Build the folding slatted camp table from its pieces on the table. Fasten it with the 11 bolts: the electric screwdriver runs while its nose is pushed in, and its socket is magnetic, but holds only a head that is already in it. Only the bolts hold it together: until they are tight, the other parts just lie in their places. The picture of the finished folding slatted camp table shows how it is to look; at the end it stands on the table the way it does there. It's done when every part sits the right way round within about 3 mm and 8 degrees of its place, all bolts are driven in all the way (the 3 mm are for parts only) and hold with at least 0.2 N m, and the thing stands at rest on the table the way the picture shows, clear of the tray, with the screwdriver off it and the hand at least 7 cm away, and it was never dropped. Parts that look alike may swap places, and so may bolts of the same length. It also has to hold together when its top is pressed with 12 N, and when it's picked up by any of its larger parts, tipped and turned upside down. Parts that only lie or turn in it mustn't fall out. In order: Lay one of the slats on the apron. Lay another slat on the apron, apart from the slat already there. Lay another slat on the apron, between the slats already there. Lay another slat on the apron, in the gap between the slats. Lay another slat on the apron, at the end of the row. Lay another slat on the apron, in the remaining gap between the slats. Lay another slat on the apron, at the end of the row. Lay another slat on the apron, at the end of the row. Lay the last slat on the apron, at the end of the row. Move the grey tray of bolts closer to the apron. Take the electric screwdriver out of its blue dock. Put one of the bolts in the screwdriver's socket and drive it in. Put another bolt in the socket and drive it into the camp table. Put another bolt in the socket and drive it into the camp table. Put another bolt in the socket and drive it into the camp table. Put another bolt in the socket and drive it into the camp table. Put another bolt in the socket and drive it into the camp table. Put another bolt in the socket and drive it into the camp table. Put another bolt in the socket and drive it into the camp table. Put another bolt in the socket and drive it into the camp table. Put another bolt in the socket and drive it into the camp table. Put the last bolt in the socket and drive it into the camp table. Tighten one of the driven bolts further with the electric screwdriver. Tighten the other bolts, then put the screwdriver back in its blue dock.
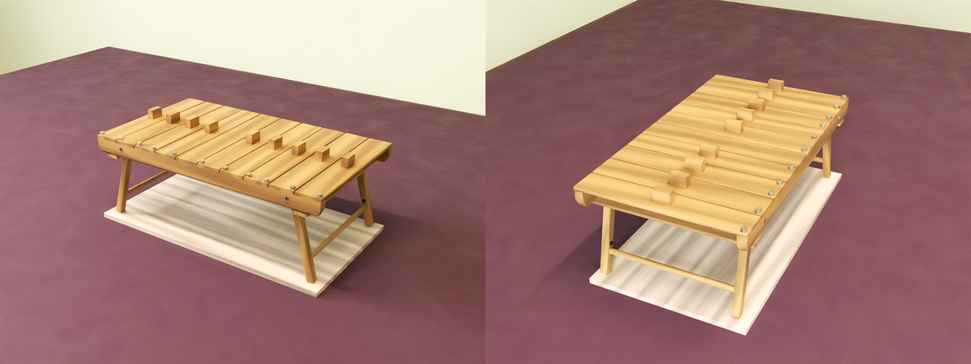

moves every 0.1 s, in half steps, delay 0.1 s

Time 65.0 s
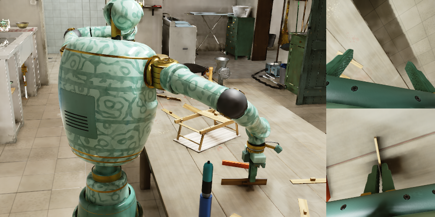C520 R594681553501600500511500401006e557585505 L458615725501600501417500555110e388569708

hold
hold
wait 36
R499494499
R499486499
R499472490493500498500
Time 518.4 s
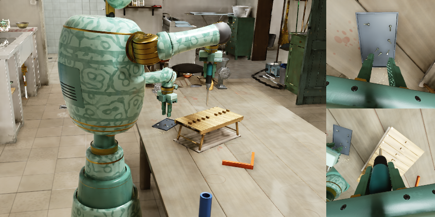C520 R563612687499600501600501496031e561547614 L510671700499600499569500428029e440622712

L499500499500500500495
R499498499 L496504496500502500500
R500500500 L490512493501502499495
R499504501 L485524490501504499500
R497508503 L482536487500504500495
R498512504 L485540487500502500500
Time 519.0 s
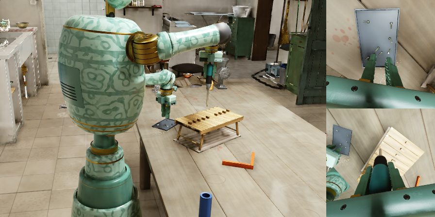C520 R563613687499600501600501496031e561547615 L509674698499600499568500426020e438623711

R500512503 L488538490500502500495
R499512501 L493528493
R499508501 L497516497
R497506500499500499500 L499508499
L499502499
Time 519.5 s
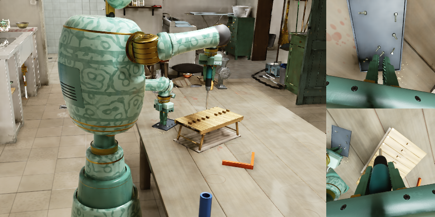C520 R563616688499600501600501496031e560550616 L506683696499600499566500425010e435625709

R497500500
hold
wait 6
R499498499
R497500500
R497502500
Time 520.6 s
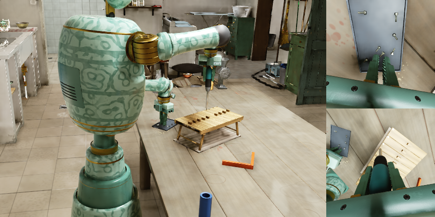C520 R563617688500600501600500496031e560550616 L506683696499600499566500425010e435625709

hold
R499502499
hold
R500500497
R501500499
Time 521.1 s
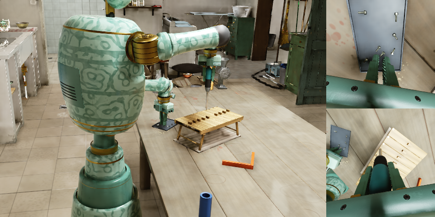C520 R562617688500600501600500496031e560550616 L506683696499600499567500425010e435625709

hold
R501500501
R500500503
hold
R497500500
